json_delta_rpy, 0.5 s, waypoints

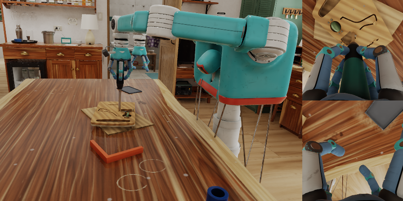R 380 -381 928, 0 0 -100, -90 -43 0, 40, tips 0 -27 111, 97 0 108, 0 27 111, -92 0 112. L 482 -60 947, 1 0 -100, 100 4 1, 24, tips 0 19 122, 17 0 122, 0 -19 123, -21 0 123. Base. Camera 477 953 1166, -12 -95 -30, -99 12 5

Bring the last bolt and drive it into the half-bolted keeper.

{"right": {"position": {"x": 0.0, "y": -0.1, "z": 0.1}, "rotation": {"roll": 0.0, "pitch": -0.1, "yaw": 0.0}, "grip": 0.31, "thumb": {"thumb_x": 0.0, "thumb_y": -0.1, "thumb_z": 0.3}, "index": {"index_x": -0.3, "index_y": 0.0, "index_z": 0.7}, "middle": {"middle_x": 0.0, "middle_y": -0.5, "middle_z": -0.1}, "ring": {"ring_x": -3.8, "ring_y": 0.0, "ring_z": -3.8}}, "left": {"position": {"x": 6.7, "y": -0.8, "z": -0.9}, "rotation": {"roll": 0.1, "pitch": 0.4, "yaw": 0.0}, "grip": 0.07, "thumb": {"thumb_x": -1.0, "thumb_y": -28.1, "thumb_z": -18.0}, "index": {"index_x": -34.5, "index_y": 2.0, "index_z": -26.5}, "middle": {"middle_x": -5.0, "middle_y": 37.9, "middle_z": -29.0}, "ring": {"ring_x": 40.0, "ring_y": 1.0, "ring_z": -31.0}}, "base": {"forward": 0.2, "left": 0.0, "turn_left": 0.0}}
